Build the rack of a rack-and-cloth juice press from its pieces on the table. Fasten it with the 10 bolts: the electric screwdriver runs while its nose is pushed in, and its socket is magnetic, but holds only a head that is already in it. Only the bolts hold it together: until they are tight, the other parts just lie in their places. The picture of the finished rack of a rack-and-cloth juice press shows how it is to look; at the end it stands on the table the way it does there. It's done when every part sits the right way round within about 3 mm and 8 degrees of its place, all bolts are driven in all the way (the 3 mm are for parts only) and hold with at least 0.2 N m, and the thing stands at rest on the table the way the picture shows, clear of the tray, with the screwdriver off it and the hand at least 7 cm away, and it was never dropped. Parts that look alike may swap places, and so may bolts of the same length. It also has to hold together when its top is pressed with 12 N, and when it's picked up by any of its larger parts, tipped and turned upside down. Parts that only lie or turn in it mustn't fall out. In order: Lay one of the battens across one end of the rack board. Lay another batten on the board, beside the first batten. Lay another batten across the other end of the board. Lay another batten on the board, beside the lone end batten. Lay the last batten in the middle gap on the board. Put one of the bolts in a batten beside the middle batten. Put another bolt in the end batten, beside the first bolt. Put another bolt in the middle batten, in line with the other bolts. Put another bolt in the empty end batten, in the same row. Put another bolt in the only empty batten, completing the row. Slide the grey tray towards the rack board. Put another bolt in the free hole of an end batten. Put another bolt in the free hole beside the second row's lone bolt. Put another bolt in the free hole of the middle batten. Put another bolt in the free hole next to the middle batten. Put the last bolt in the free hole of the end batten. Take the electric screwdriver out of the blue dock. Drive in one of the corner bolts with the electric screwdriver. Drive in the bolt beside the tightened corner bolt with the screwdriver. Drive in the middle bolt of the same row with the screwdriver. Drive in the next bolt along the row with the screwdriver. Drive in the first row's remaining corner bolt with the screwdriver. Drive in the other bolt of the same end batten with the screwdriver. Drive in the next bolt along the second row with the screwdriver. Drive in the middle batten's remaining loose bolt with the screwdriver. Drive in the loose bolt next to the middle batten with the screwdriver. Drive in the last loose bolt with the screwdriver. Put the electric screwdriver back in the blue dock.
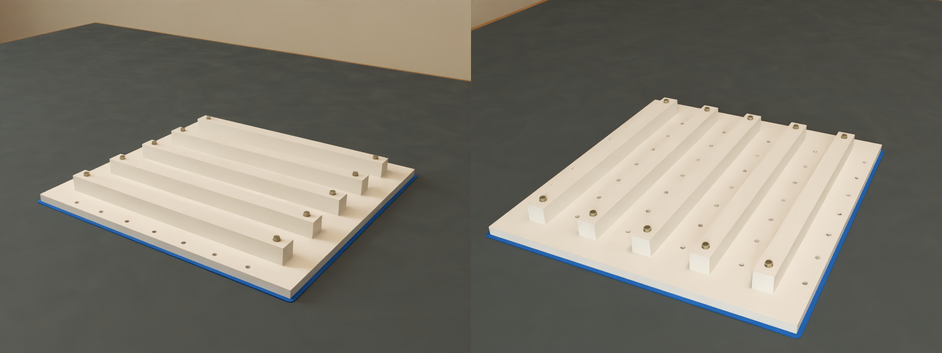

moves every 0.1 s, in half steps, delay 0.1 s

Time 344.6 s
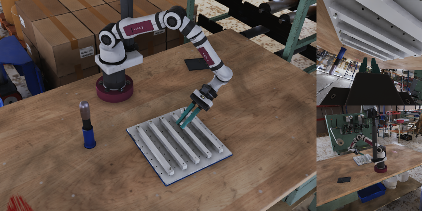C540 R528720480436559450572523435012

R521496606506478512500
R523494610506476511500
R527496610505476509500
R527502610504476507500
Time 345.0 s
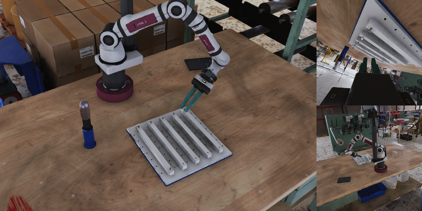C540 R532719502442556441580531449012

R527504605503476505500
R526504603503474505500
R526504602504474503500
R527504601502476499500
